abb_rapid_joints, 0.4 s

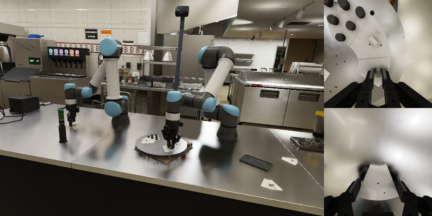R joints -84 3 143 146 90 -15, 232 -744 21, 0 1 -100, -93 -36 0, 75. L joints 25 18 113 131 90 -1, 477 73 70, 0 0 -100, 45 89 0, 17. Camera 1476 231 532, -95 -21 -25, -23 97 5
T_ROB_R: MoveAbsJ [-83.6,3.3,143.0,146.2,89.9,-14.6], vmax, fine, tool0;
T_ROB_R: g_MoveTo 74.9;
T_ROB_L: MoveAbsJ [25.3,17.7,113.4,131.2,89.7,-1.2], vmax, fine, tool0;
T_ROB_L: g_MoveTo 17.0;

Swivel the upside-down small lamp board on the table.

T_ROB_R: MoveAbsJ [-83.6,3.1,143.0,146.0,89.9,-11.2], vmax, fine, tool0;
T_ROB_R: g_MoveTo 73.0;
T_ROB_L: MoveAbsJ [25.3,16.7,112.7,129.4,89.7,-1.3], vmax, fine, tool0;
T_ROB_L: g_MoveTo 16.9;
